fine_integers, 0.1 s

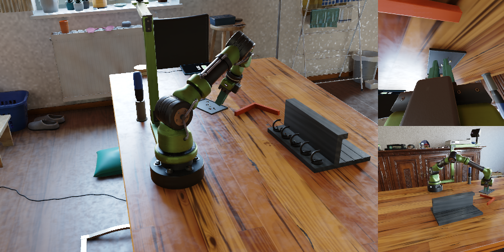R 277 454 797, -35 29 -89, -66 -75 1, 13. Camera -171 -1057 1447, 18 88 -44, 97 -22 -4
27657,45363,79683,-27247,10289,6636,1301

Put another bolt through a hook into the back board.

26495,47253,79136,-27367,9730,6735,1301
